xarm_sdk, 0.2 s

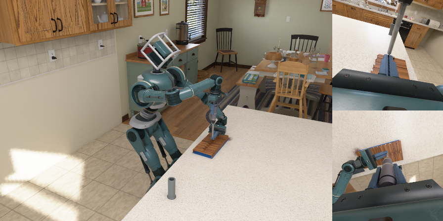R 492 -82 288, 0 0 -100, -6 -100 0, 32. L 492 -71 97, 3 -98 -19, -100 -3 0, 2. Base. Camera 1035 -1652 985, -45 80 -39, 87 49 0
right.set_servo_cartesian([491.9, -82.4, 287.8, -179.8, 0.2, -3.4])
right.set_gripper_position(251)
left.set_servo_cartesian([492.1, -71.4, 97.4, 179.9, -78.9, -88.4])
left.set_gripper_position(14)
base.move(0.0, 0.0, 0.0)

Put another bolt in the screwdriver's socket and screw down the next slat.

right.set_servo_cartesian([492.9, -83.8, 287.7, -179.7, 0.3, -3.4])
right.set_gripper_position(1)
left.set_servo_cartesian([491.7, -71.6, 97.8, 180.1, -79.0, -88.6])
left.set_gripper_position(0)
base.move(0.0, 0.1, 0.0)
